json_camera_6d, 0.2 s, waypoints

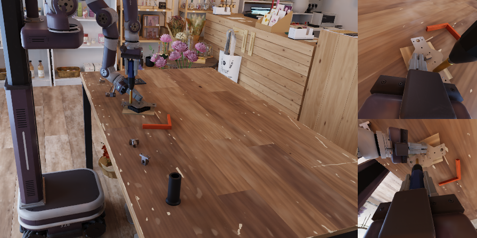R -230 -228 1637, -8 91 41, 99 13 -11, 33. L -204 -109 1734, 76 64 -15, -44 33 -83, 4. Base. Camera 1426, 7 -91 -40
{"right": {"position": [-0.230, -0.228, 1.637], "rotation": [0.152, -0.398, 0.905, 0.985, 0.132, -0.108], "gripper": 0.033}, "left": {"position": [-0.204, -0.109, 1.734], "rotation": [0.479, -0.695, -0.536, -0.444, 0.335, -0.831], "gripper": 0.004}, "base": [0.000, 0.000, 0.000]}

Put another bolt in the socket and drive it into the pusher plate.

{"right": {"position": [-0.230, -0.224, 1.638], "rotation": [0.152, -0.394, 0.907, 0.986, 0.128, -0.110], "gripper": 0.024}, "left": {"position": [-0.205, -0.107, 1.735], "rotation": [0.485, -0.690, -0.538, -0.444, 0.335, -0.831], "gripper": 0.007}, "base": [0.000, 0.000, 0.000]}
